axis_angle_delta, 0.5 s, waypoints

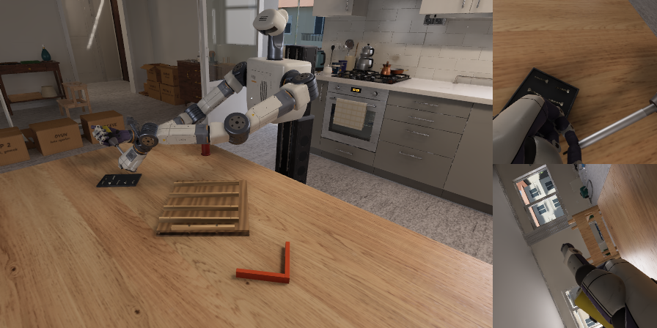R 802 -220 189, 56 36 75, 83 -29 -48, 0, tips 69 94 79, 22 53 91, 5 46 86, -11 42 81, -29 47 76. L 723 -90 43, -24 -72 -65, -91 -7 41, 0, tips 17 -42 106, 19 -54 108, 7 -45 63, -10 -43 56, -22 -42 51. Base. Camera 943 1073 564, -51 -74 -43, -83 56 1

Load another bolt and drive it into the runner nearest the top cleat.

right position: 0.0 0.2 -0.1; rotation: 0.90 0.31 -0.31 1.0; thumb: -0.3 0.1 0.2; index: 0.1 -0.2 -0.5; middle: 0.0 -0.1 -0.7; ring: 0.0 -0.1 -0.6; little: 0.0 0.0 -0.1
left position: -0.2 0.9 -0.3; rotation: -0.42 -0.61 -0.67 0.2; thumb: 0.3 -1.0 -0.5; index: 0.3 1.3 -1.1; middle: 0.0 0.0 0.0; ring: 0.0 0.0 0.0; little: 0.1 0.0 0.1
base: 0.0 0.0 0.0
